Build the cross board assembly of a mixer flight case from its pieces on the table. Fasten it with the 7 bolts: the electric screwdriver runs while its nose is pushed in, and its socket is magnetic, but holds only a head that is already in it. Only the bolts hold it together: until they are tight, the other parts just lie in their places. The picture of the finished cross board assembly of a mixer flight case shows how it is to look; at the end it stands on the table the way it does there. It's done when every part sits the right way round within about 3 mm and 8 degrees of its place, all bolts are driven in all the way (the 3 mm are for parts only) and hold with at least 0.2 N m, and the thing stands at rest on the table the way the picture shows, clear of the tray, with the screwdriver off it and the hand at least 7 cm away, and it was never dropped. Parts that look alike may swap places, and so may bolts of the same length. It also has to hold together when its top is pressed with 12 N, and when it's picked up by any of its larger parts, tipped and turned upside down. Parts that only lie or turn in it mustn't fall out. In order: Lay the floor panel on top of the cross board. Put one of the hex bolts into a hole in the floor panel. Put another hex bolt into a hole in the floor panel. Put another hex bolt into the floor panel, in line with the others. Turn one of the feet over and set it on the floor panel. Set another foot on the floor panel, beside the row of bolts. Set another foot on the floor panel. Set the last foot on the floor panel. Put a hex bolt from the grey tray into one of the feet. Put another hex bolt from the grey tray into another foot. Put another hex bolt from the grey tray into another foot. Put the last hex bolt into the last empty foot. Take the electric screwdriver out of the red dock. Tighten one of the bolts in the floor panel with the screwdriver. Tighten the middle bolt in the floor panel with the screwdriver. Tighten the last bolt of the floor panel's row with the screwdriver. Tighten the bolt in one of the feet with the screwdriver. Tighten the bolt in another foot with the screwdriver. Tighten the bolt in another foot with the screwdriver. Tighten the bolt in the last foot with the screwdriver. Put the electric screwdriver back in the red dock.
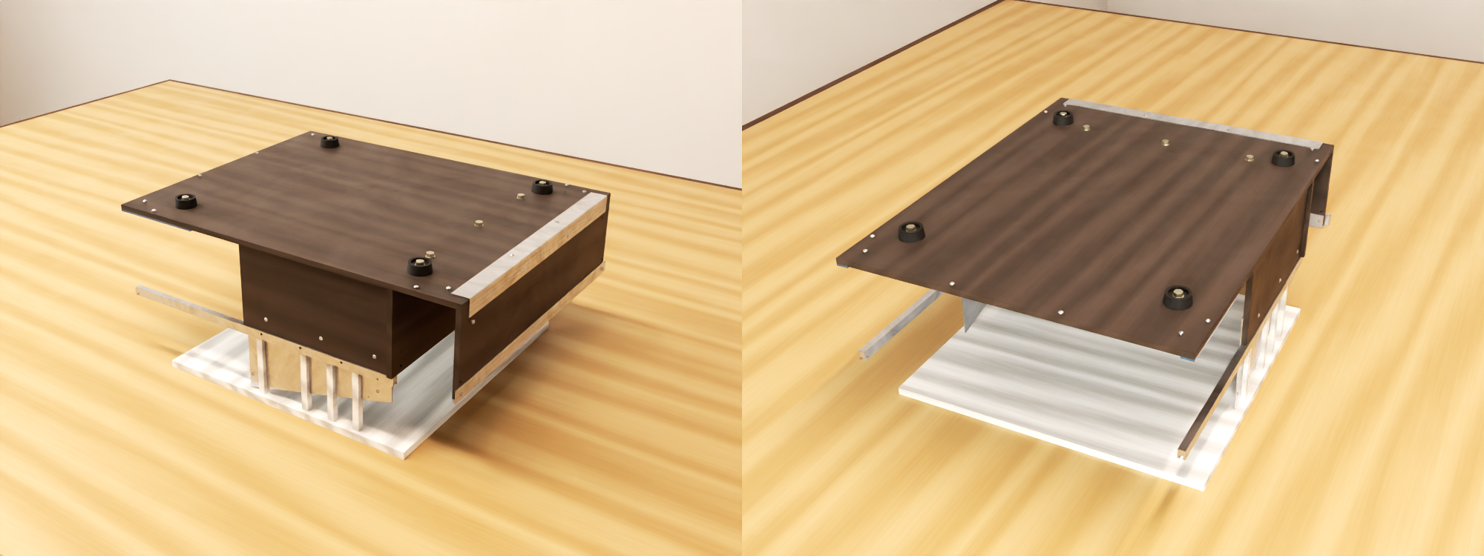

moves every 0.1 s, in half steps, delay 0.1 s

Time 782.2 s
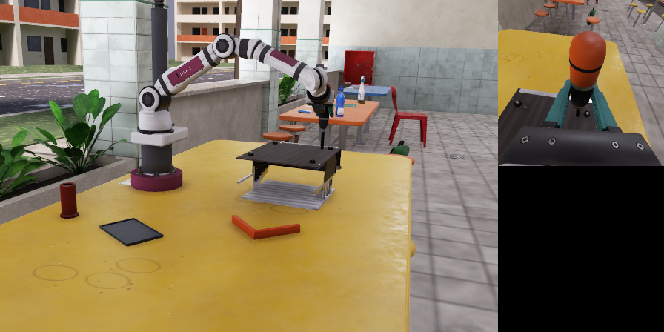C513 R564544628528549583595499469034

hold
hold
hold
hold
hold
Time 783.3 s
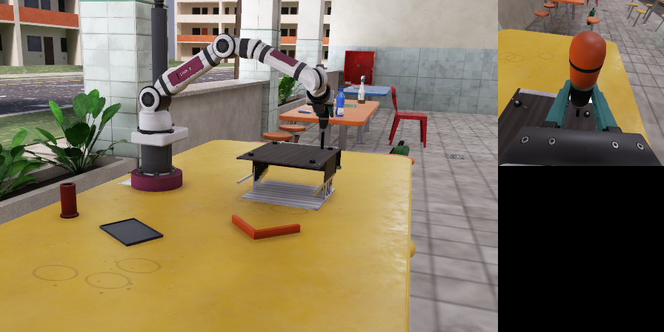C513 R564544628528549583595499469034

hold
hold
hold
hold
hold
hold
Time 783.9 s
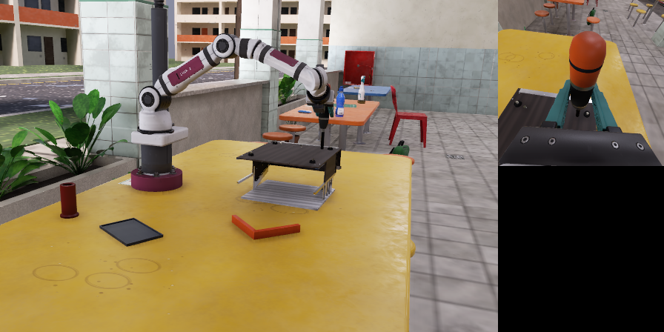C513 R564544628528549583595499469034

hold
hold
hold
hold
hold
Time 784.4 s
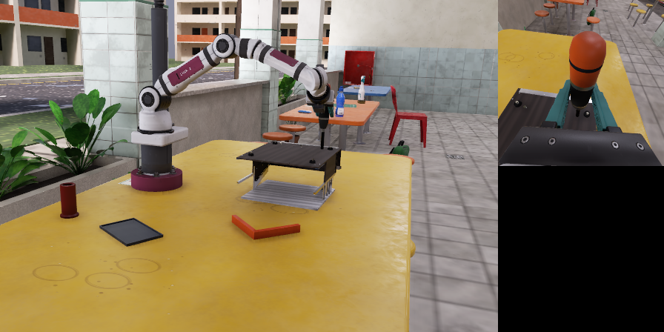C513 R564544628528549583595499469034

hold
hold
hold
hold
hold
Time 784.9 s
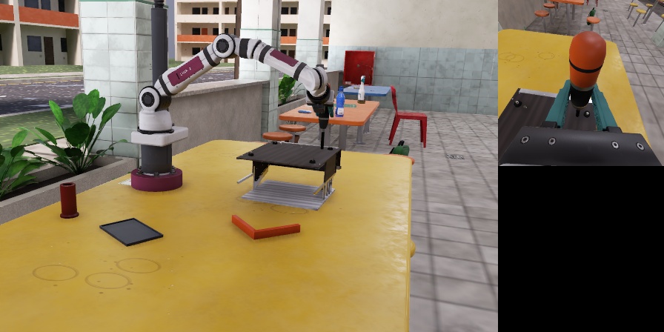C513 R564544628528549583595499469034

hold
hold
hold
hold
hold
